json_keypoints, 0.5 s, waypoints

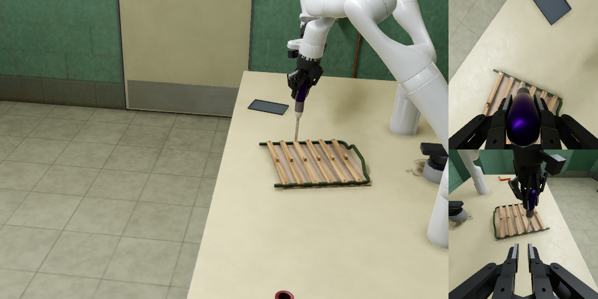R 437 -338 249, 0 83 -56, 100 0 0, 15. L 464 -133 208, 12 -17 -98, -80 -60 0, 36. Camera 543 1535 884, 9 -87 -48, -99 -12 3
{"right": {"points": [436.7, -437.4, 315.5, 419.1, -337.8, 248.7, 454.1, -337.7, 248.8]}, "left": {"points": [449.2, -113.0, 325.4, 441.4, -150.2, 208.2, 486.4, -116.1, 207.9]}}

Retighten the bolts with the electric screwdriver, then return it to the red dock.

{"right": {"points": [436.7, -437.5, 315.6, 419.1, -337.8, 248.8, 454.1, -337.7, 248.8]}, "left": {"points": [450.5, -113.6, 321.2, 457.2, -139.8, 203.9, 473.2, -127.7, 203.8]}}
